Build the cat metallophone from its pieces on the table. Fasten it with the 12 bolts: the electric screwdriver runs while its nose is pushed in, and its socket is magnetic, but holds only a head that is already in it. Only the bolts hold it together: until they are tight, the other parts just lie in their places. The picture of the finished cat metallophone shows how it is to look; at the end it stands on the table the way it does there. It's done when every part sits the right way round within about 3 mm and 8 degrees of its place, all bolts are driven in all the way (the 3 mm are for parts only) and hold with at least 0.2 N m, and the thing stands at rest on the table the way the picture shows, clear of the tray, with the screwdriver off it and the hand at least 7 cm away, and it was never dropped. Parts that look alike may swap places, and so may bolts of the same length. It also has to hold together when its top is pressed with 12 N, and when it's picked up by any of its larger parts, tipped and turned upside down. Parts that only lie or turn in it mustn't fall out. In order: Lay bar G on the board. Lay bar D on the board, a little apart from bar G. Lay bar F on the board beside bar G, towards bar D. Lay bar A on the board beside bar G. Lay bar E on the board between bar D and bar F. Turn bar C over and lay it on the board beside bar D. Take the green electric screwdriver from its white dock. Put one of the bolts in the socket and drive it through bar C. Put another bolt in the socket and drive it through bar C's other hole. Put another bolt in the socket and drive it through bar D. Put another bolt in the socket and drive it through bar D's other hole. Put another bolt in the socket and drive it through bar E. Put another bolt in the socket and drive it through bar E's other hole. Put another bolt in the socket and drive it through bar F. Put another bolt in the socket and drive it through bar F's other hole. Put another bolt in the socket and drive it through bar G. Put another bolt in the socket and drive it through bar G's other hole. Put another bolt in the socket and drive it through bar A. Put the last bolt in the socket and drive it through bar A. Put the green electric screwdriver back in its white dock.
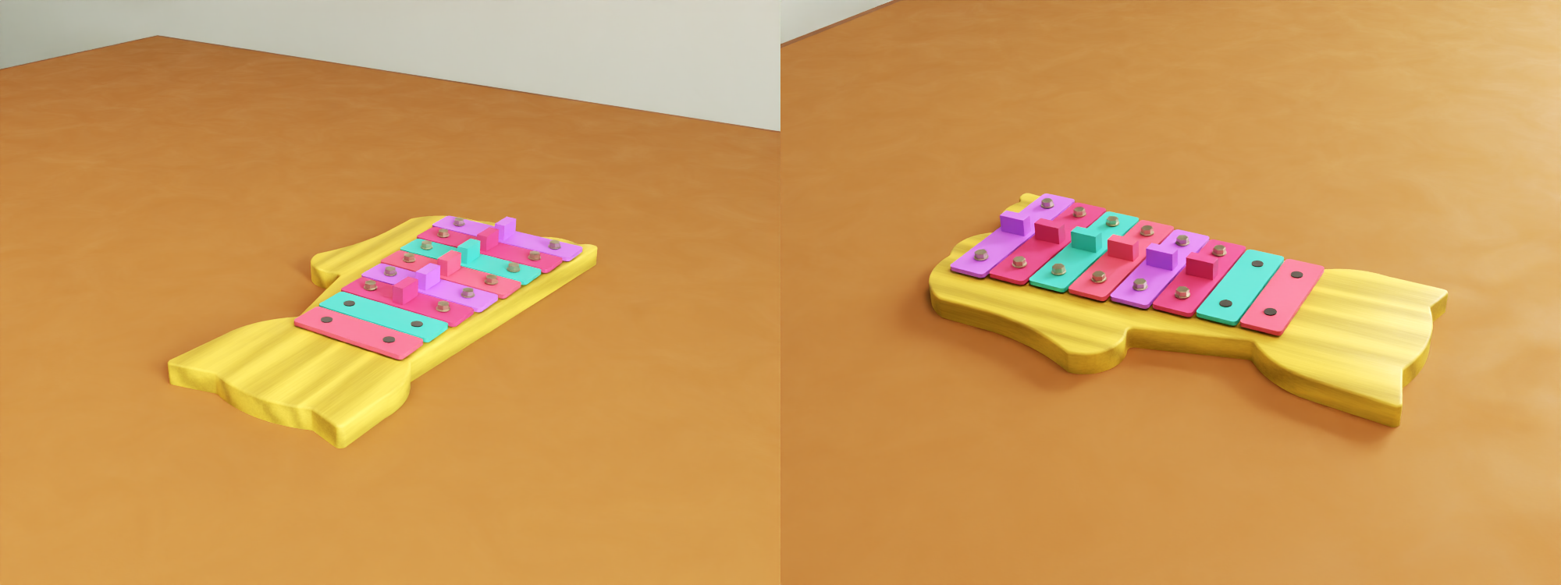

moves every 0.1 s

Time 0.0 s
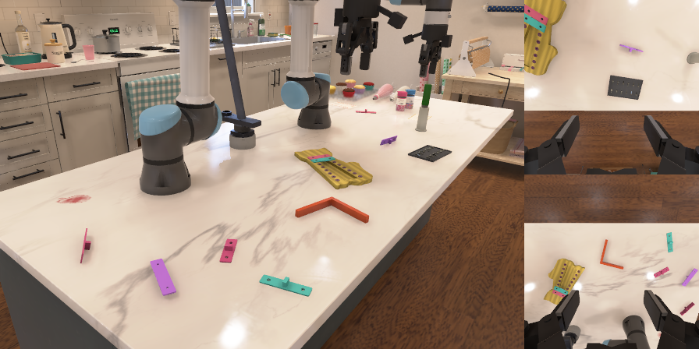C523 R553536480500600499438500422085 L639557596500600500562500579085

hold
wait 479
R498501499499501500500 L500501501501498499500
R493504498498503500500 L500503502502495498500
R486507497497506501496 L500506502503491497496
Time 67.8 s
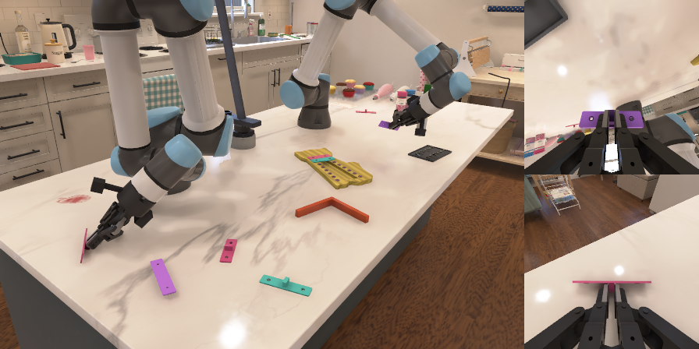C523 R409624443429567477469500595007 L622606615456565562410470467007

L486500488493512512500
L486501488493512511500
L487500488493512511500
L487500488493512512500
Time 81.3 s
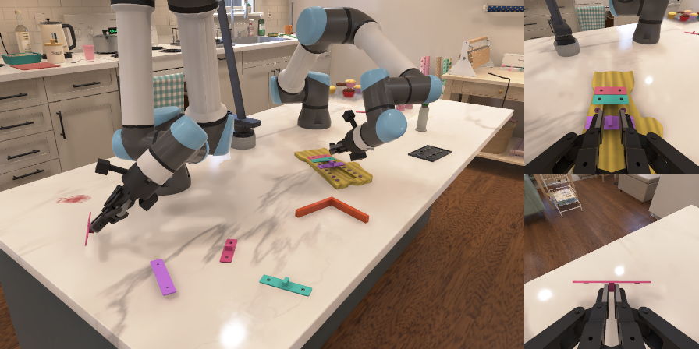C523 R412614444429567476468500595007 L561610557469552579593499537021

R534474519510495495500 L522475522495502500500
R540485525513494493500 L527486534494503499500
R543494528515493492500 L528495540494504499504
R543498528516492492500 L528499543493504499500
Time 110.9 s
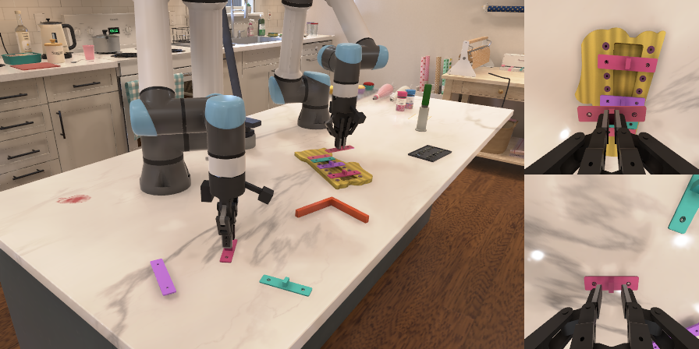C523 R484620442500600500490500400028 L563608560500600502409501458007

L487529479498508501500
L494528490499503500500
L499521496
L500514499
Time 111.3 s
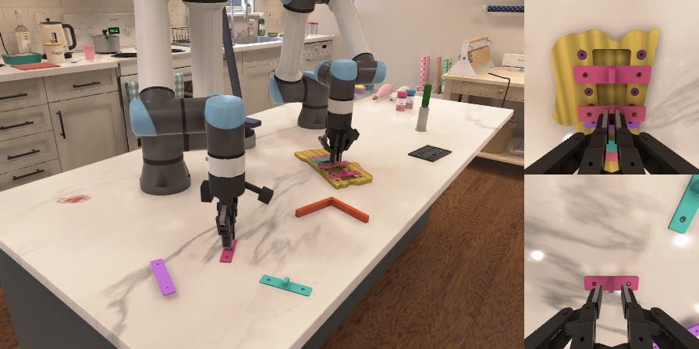C523 R484620442500600500490500400028 L561618556500600501407500463007

L500506500
hold
L501501500
hold
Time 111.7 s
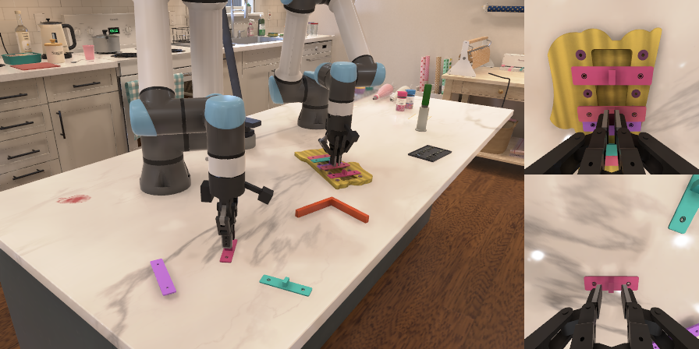C523 R484620442500600500490500400028 L561619556500600501407500463007

L500500500
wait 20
R500501500
R500504500 L500502499
R500507500 L500503499
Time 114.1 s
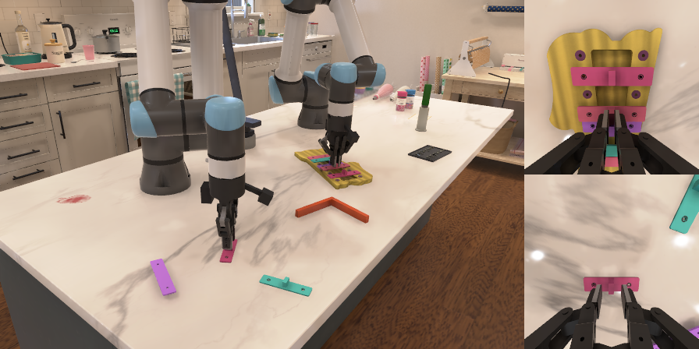C523 R484621442500600500490500400028 L561619556500600501407500463007

R500508500 L500503499
R500507500 L501502499
R500504500
R500501500 L500501500
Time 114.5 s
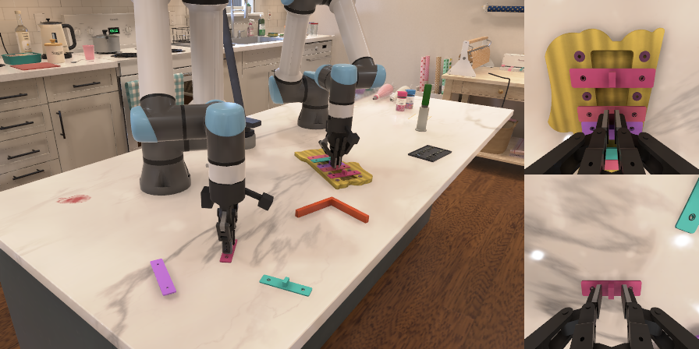C523 R484624442500600500490500400028 L561620555500600501407500463007

hold
R500500500500500500472 L500500500500500500514
hold
hold
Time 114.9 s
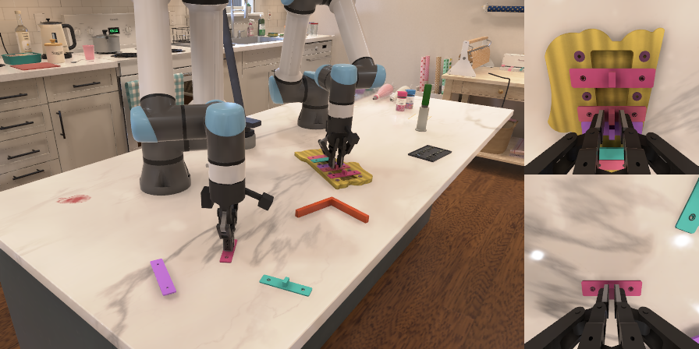C523 R484624442500600500490500400007 L561620555500600501407500463021

hold
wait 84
R500498500 L500498500
R500492500 L500493500
R500483501 L500484500
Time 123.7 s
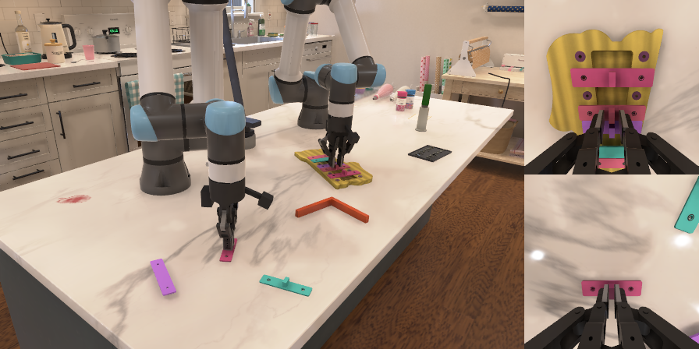C523 R484623442500600500490500400007 L561619555500600501407500463021

R501470502500501500500 L500473501500499500500
R504463507500502500500 L503465504500497500500
R512467521501505500500 L511463511500492500500
R520478534501509500500 L518467518500487500500
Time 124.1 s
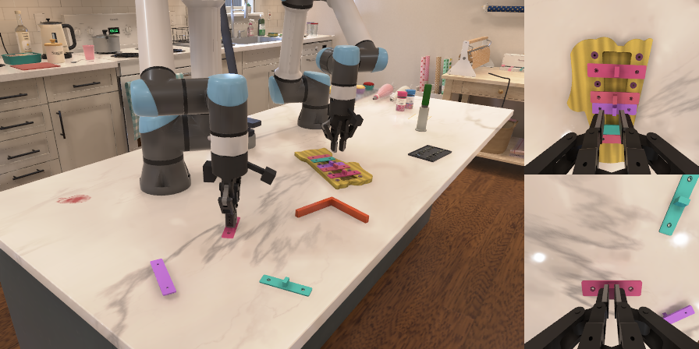C523 R485610445500600500488500401007 L562607557500600501409500459021

R524489541501511501500 L522477521500484500500
R525496545501511500500 L523486522501482500500
R527498546501511500500 L523489524501482500500
R527499544500511500500 L523488524501483500500
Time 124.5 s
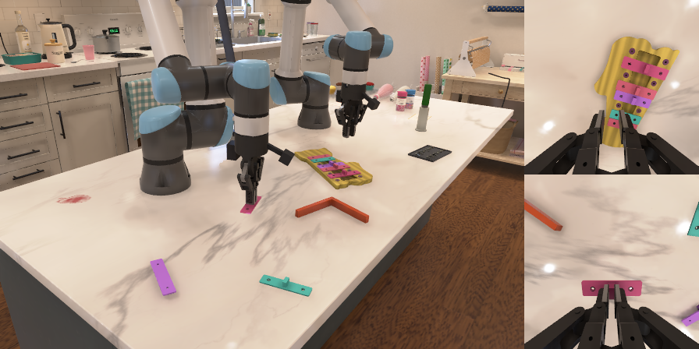C523 R497606466499600500470500405007 L573597568500600500424500435021

R527500544500511500500 L523488523501483500500
R527500545501511499500 L524488523501482500500
R527499545501511499500 L524488523501482499500
R528498546501512499500 L524488523500482499500
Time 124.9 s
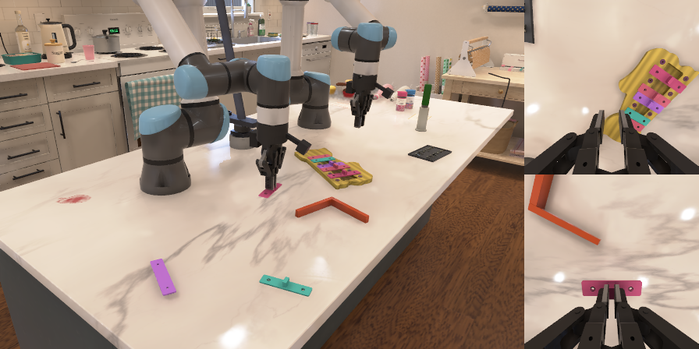C523 R509605485499600499454499411007 L583592578499600500444500417021

R527499546501512499500 L524488524500483500500
R525500545501511499500 L523489524501483500500
R526500545501511500500 L524488524501482499500
R527501545501511500500 L524489524501482499500
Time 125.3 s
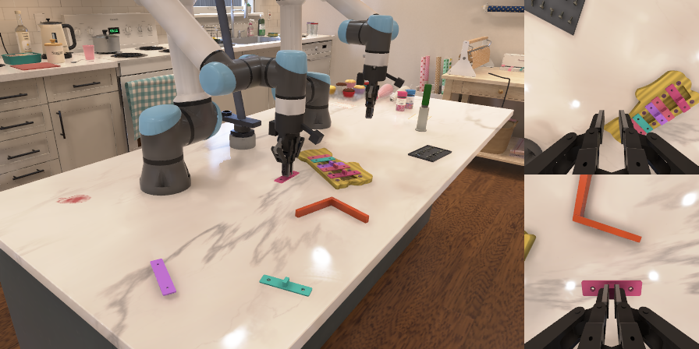C523 R519605503500600499441499419007 L592587587499600500465500406021

R528501546501511499500 L524489524501483500500
R528500546501512499500 L524488523501483500500
R527499546501512499500 L523487523500483500500
R527499546501511499500 L523487524500483499500
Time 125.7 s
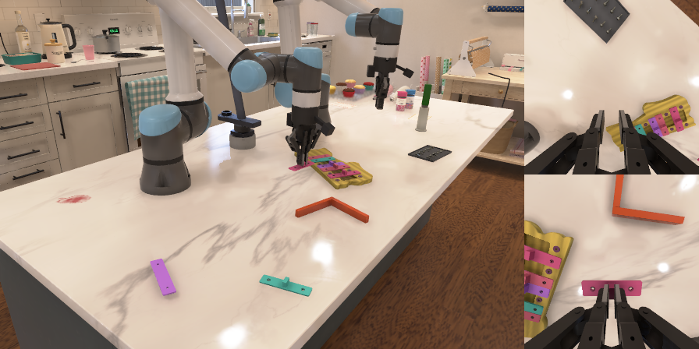C523 R532605526499600499426499433007 L604581599499600500494500400021

R527499547501511499500 L523488524501482499500
R527500546501511499500 L523490524501482500500
R527499545501511499500 L523490523501483500500
R527499545501512500500 L523489523501483500500
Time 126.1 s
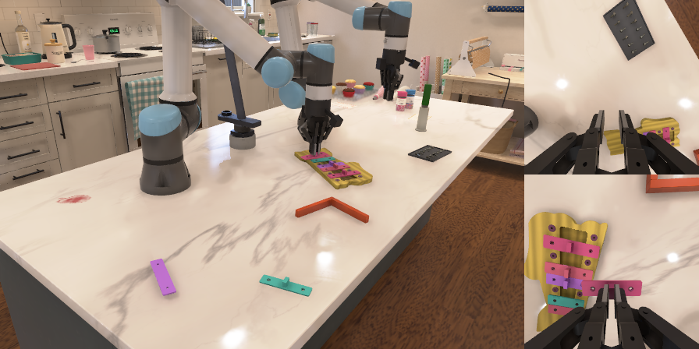C523 R543605546500600499416499446007 L614576610500600500521500402021

R528500546501512500500 L522489523501482500500
R526505543501511499500 L523488523500482500500
R522517536501509499500 L523488523500483499500
R516527526501506499500 L523489522501483500500
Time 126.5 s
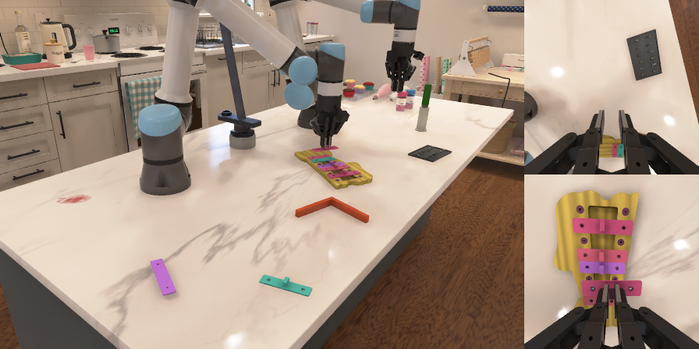C523 R553606562500600499409499459007 L623572619500600499544499410021

R508529513501503499500 L521489520501484500500
R503523503 L519490518501486500500
R501516500 L514493514501489500500
R500510499 L509496509501493500500
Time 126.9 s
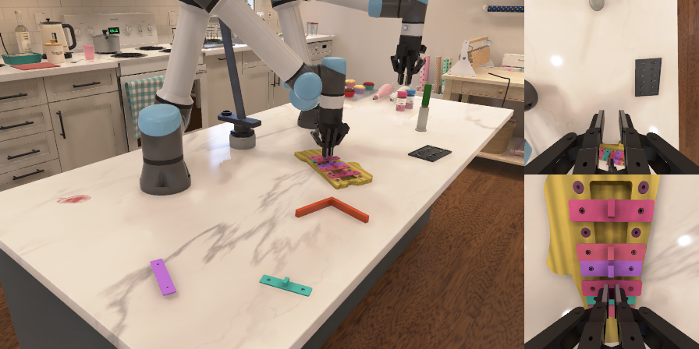C523 R556618568500600500407500463007 L632567628499600500564500424021

L504498504500497499500
L501499501
hold
hold
hold
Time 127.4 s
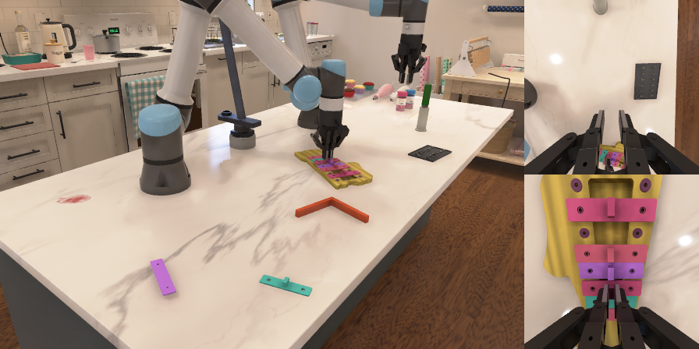C523 R556619567500600500407500463007 L633567629500600500566500425021

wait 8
R501501501
R501502501
R500503501
R500503500
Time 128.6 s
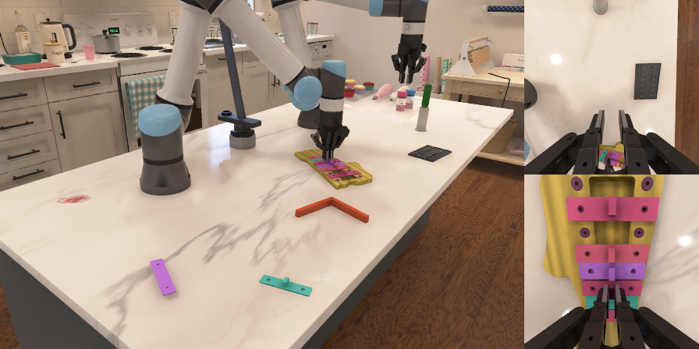C523 R556619568500600500407500463007 L633567629500600500566500425021

R500502500
hold
R500500500500500500514
hold
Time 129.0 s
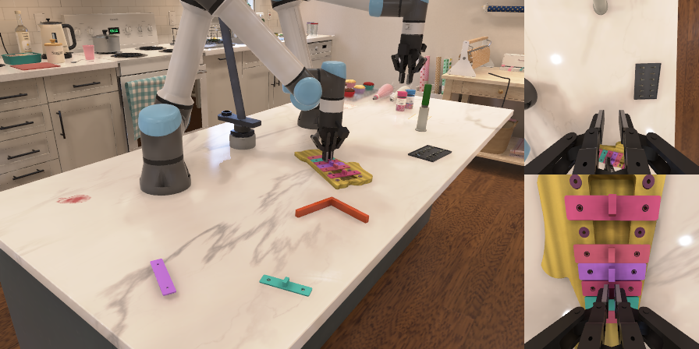C523 R556620568500600500407500463018 L633567629500600500566500425021

hold
hold
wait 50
R500494500
R501486500
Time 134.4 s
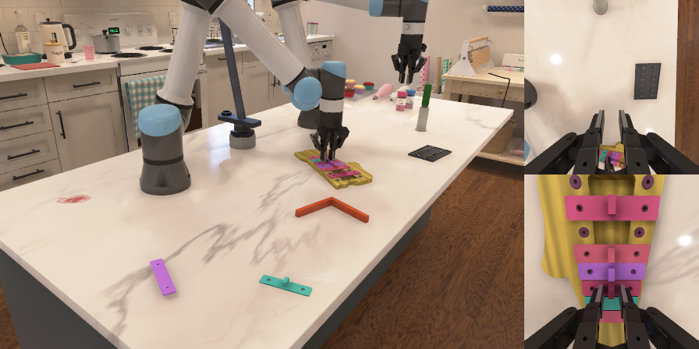C523 R556619568500600500407500463021 L633567629500600500566500425021

R500474498
R497465494500501500500
R493465480500503501500
R489474464500506501504
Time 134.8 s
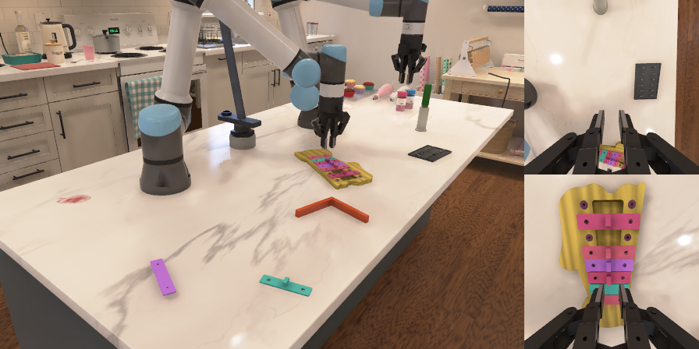C523 R555606564501600500406500465021 L633567629500600500566500425021

R486486454500507501500
R486497451500507501496
R486502449500507500500
R486503450500508500500
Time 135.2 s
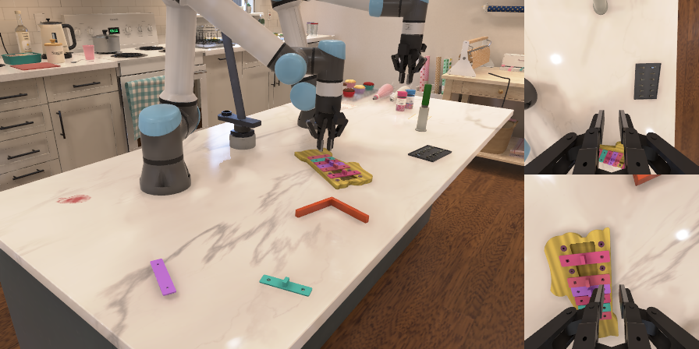C523 R549603543501600501403501475022 L633567630500600500566500425021

R487504450499508501500
R488503451499507501500
R487502449499507500500
R485500449499508500500
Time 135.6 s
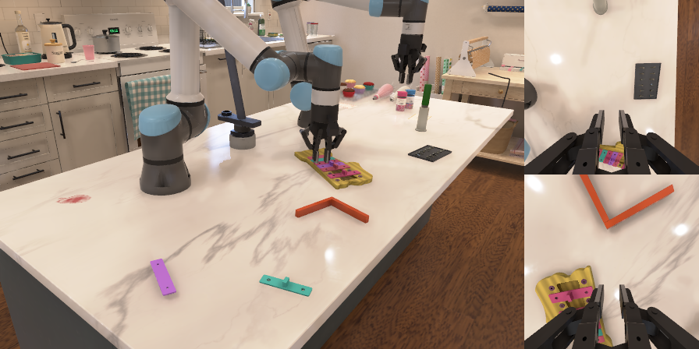C523 R543604521501600501401501486022 L633567629500600500566500425021

R484499449499508501505
R484501449499508501500
R485501449499507500500
R486500449499507500500
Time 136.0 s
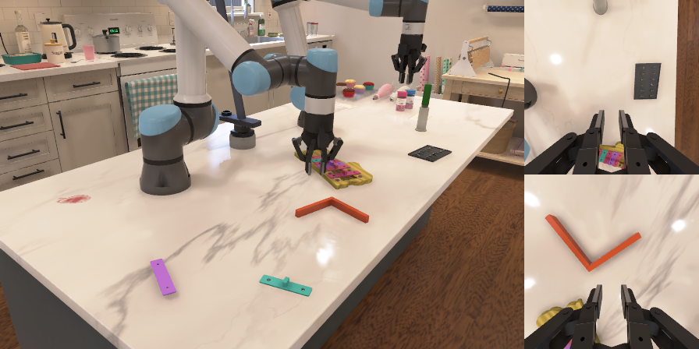C523 R537604499501600500400501497027 L633567629500600500566500425021

R486500448499508501500
R486501449499508501500
R486502449500507500500
R486502449500507500503
